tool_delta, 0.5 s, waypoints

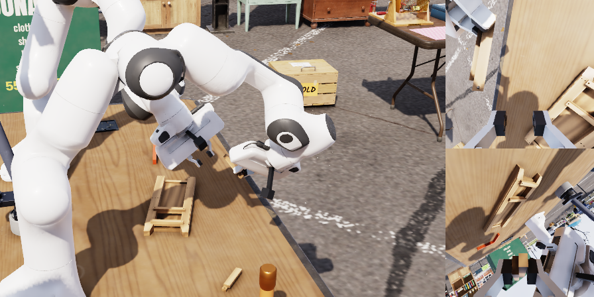R 68 738 1400, -74 60 29, -65 -55 -52, 14. L -36 729 1461, 57 82 -4, -75 50 -44, 28. Camera 940, 1 43 90, 100 -2 0

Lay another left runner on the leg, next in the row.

R489504495497494511486 L536450495523508543500
